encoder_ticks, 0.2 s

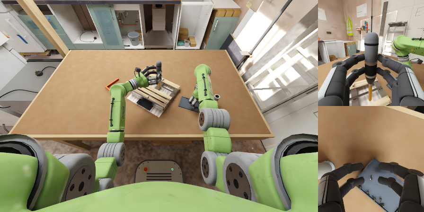R joints 6 12 67 14 48 -144 -61, 514 -278 790, -32 -12 -94, -35 94 0, 30, tips 18 -23 130, 18 23 130, -18 23 131, -18 -23 131. L joints 2 -14 54 69 97 -69 41, 621 5 1003, 57 -82 1, -82 -57 0, 23, tips 18 20 145, 18 -19 145, -18 -19 146, -18 20 146. Torso joints 622. Base. Head 0 58. Camera 103 0 1454, 53 0 -85, 0 -100 0
2113,2190,2807,2206,2595,407,1355,30,18,-23,130,18,23,130,-18,23,131,-18,-23,131,2069,1890,2661,2832,3152,1267,2512,23,18,20,145,18,-19,145,-18,-19,146,-18,20,146,622,0,0,2048,2048,2707

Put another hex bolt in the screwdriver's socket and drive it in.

2113,2188,2808,2208,2595,408,1355,30,18,-22,130,18,23,130,-18,23,130,-18,-23,130,2069,1889,2661,2832,3153,1266,2513,8,18,-9,130,18,24,119,-18,24,119,-18,-23,121,622,0,0,2048,2048,2707
